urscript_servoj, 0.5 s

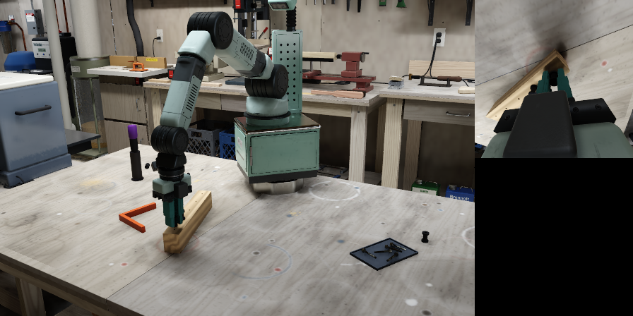R joints 43 54 0 94 -1 30 -78, 377 -396 84, 1 -3 -100, 57 -82 3, 17. Camera 1541 -449 627, -93 19 -31, 21 98 -3
servoj([0.7577, 0.9436, -0.0086, 1.6468, -0.0172, 0.5262, -1.3543])
rq_move(208)

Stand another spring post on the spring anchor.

servoj([0.7602, 0.9646, -0.0078, 1.6373, -0.0187, 0.5148, -1.3549])
rq_move(254)
